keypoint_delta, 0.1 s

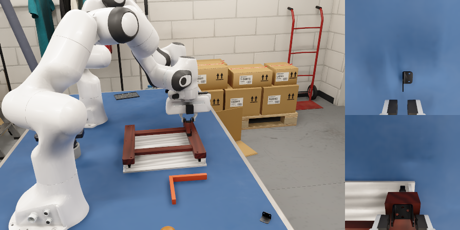R 55 545 1272, 0 100 0, 99 0 11, 31. L 22 557 1713, 0 100 0, -5 0 100, 12. Camera 618, -1 38 93, 100 3 0

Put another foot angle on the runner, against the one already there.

L497513500500500499501500499
